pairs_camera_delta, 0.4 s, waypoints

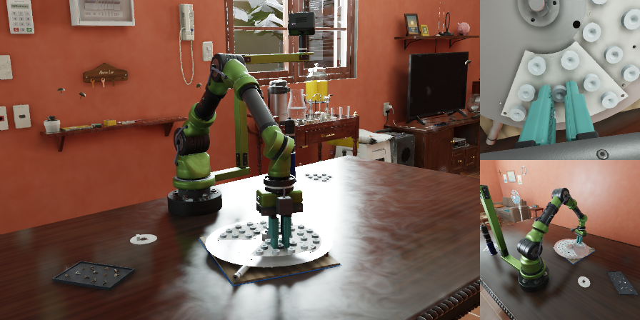R 91 186 1112, 3 98 21, 97 -8 22, 16. Camera 1228, -3 -98 -21

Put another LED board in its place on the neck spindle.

position x=-2 y=+7 z=+1 rotation rx=-0.1 ry=+0.0 rz=+0.0 grip=-16
